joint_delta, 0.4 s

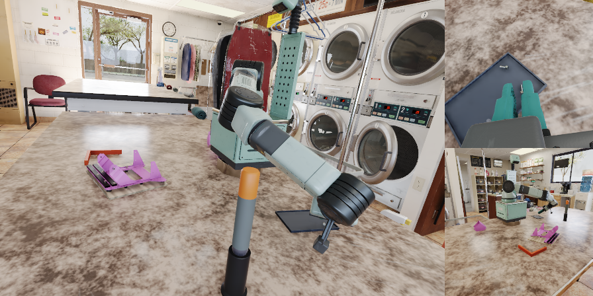R joints -53 102 74 56 -43 95 -119, -18 447 48, -59 -56 -59, -69 72 0, 12. Camera 500 835 371, -42 -86 -28, -91 41 10

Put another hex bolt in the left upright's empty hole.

R499511492508494486497500
